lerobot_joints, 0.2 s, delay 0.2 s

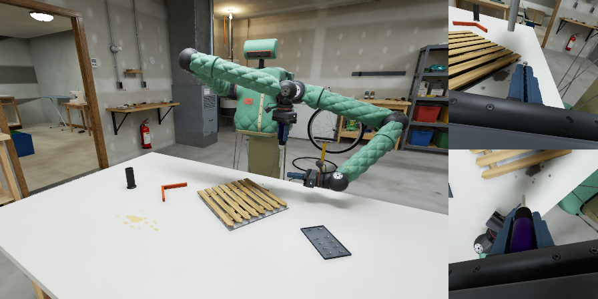R joints 109 -2 -103 101 -73 73 -48, 557 304 284, 0 -1 -100, -56 -83 1, 29. L joints 12 78 -44 111 -15 59 -116, 526 348 93, -1 -100 -6, -100 1 0, 2. Torso joints 672. Base. Camera 1536 540 539, -83 -46 -31, -48 88 0
{"right_j1.pos": 109.2, "right_j2.pos": -2.4, "right_j3.pos": -103.3, "right_j4.pos": 100.6, "right_j5.pos": -73.3, "right_j6.pos": 73.4, "right_j7.pos": -47.9, "right_grip.pos": 27, "left_j1.pos": 11.6, "left_j2.pos": 77.7, "left_j3.pos": -43.7, "left_j4.pos": 111.4, "left_j5.pos": -14.5, "left_j6.pos": 59.0, "left_j7.pos": -116.1, "left_grip.pos": 2, "t1.pos": 672.4, "forward.pos": 0.0, "left.pos": 0.0, "turn_left.pos": 0.0}

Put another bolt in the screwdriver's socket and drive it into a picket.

{"right_j1.pos": 108.7, "right_j2.pos": -5.6, "right_j3.pos": -103.3, "right_j4.pos": 99.9, "right_j5.pos": -74.2, "right_j6.pos": 72.5, "right_j7.pos": -44.7, "right_grip.pos": 18, "left_j1.pos": 11.6, "left_j2.pos": 77.6, "left_j3.pos": -43.7, "left_j4.pos": 111.5, "left_j5.pos": -14.6, "left_j6.pos": 58.9, "left_j7.pos": -116.0, "left_grip.pos": 4, "t1.pos": 672.4, "forward.pos": 0.0, "left.pos": 0.0, "turn_left.pos": 0.0}
